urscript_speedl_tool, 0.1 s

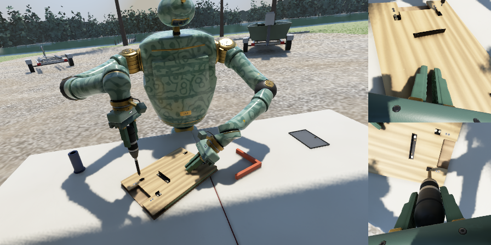R -212 338 589, 0 100 -1, -36 -1 -93, 35. L -26 498 622, -78 61 -15, -20 0 98, 10. Base. Camera 534, -4 44 90, 100 9 0

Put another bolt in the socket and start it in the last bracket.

speedl(in_tool([0.000, 0.006, 0.010, 0.00, 0.00, 0.00]), a=5) # right
rq_move(254) # right
speedl(in_tool([0.000, 0.000, 0.000, 0.00, 0.00, 0.00]), a=5) # left
rq_move(232) # left
set_base([0.000, 0.000, 0.00])
